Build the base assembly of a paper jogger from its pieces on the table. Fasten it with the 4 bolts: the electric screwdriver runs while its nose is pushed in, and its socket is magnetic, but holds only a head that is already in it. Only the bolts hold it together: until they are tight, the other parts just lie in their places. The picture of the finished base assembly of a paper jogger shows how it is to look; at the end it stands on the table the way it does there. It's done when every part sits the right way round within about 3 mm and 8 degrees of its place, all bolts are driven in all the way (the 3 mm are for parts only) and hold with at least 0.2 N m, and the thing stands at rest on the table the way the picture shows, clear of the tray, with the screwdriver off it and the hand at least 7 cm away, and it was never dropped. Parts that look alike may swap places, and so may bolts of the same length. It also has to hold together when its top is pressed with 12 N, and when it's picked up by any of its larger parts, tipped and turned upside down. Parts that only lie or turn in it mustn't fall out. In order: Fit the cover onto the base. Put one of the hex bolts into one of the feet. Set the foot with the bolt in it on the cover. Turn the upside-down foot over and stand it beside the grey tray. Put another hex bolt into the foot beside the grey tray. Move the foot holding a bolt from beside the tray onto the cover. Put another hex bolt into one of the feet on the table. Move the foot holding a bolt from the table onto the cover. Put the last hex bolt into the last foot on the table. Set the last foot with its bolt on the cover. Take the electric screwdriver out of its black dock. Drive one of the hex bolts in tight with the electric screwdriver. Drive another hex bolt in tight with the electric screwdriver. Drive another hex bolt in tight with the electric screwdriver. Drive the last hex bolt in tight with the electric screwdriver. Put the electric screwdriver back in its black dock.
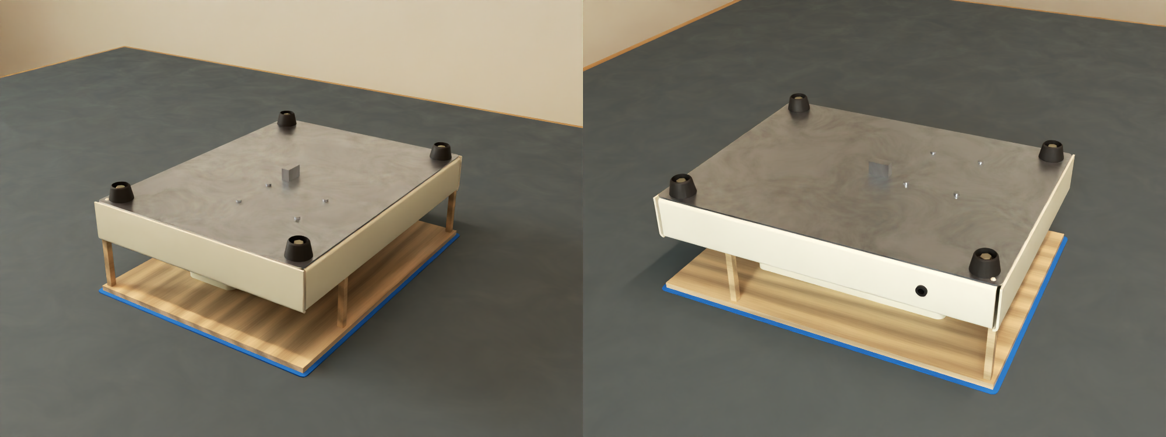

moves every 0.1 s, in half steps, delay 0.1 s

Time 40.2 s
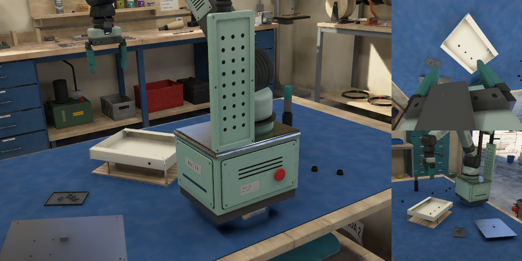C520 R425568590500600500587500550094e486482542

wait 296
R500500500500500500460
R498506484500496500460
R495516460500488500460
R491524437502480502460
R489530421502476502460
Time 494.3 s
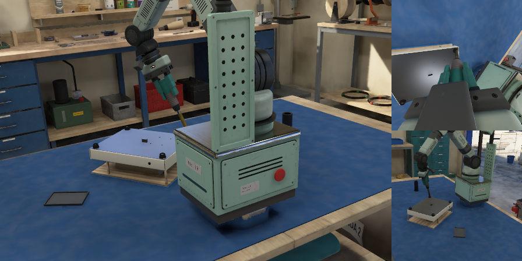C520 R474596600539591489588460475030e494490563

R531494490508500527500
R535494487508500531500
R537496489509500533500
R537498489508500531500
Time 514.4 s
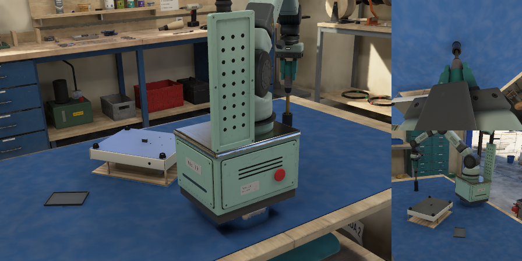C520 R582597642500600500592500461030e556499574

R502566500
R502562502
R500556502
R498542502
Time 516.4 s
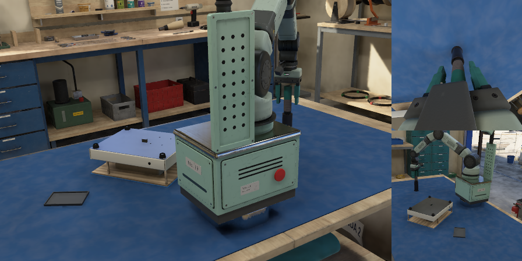C520 R582619642501600500592499461058e559511582

R500488502
R500462502
R500436500
R500424500
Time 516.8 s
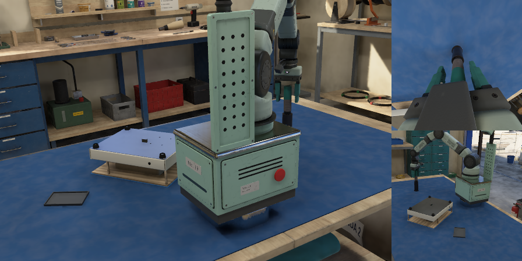C520 R582617642501600500592499461060e559509580

R500424500
R500434500
R500454498
R500480498
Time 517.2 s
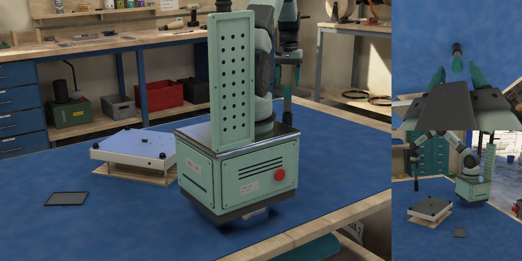C520 R582601642501600500592499461060e557501575

hold
hold
hold
hold
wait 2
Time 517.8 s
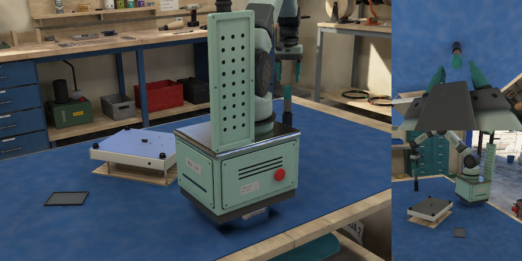C520 R582597642501600500592499461060e556500575

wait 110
R504496497500502500500
R518488487500506500500
R537480477500510500500
R558478464500514500500
R575480455500516500500
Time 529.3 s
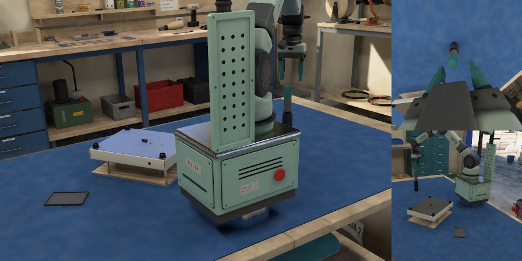C520 R585595640500600500590500457060e557499573

R582484452500518500500
R581490455500518500500e539500474
R573496460500518500500
R564500465500516500500
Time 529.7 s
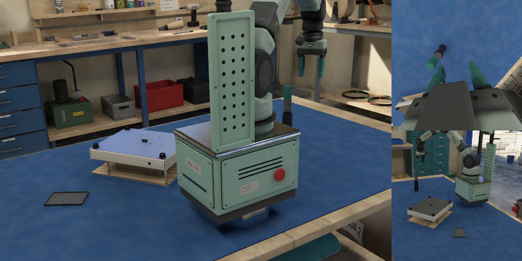C520 R600591631500600500585500447060e564497567

R552502471500512500500
R535502479500508500500
R519502489
R506500497
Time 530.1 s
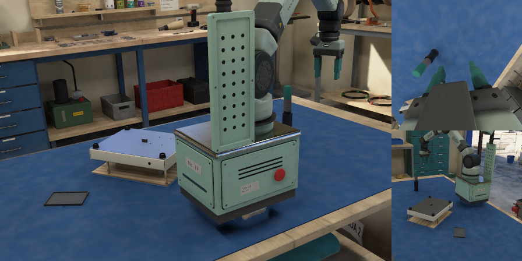C520 R613592624500600500579500438060e569498565

hold
hold
hold
hold
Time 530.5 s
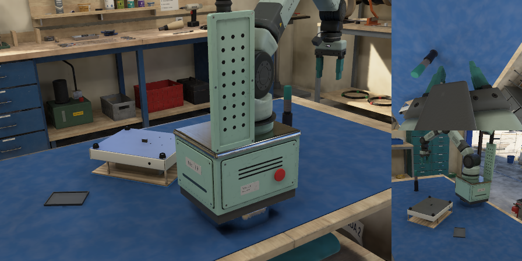C520 R614592624500600500578500438060e570498564

hold
hold
hold
hold
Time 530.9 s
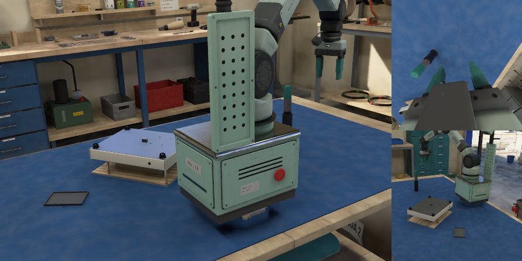C520 R614592624500600500578500438060e569498564

done
